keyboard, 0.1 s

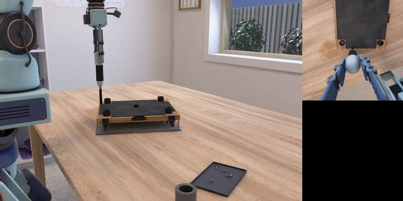R -211 107 1207, 1 100 0, 38 0 -92, 36. Base. Camera 375, 0 24 97, 100 1 0

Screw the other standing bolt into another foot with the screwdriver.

> a1 s1 x10
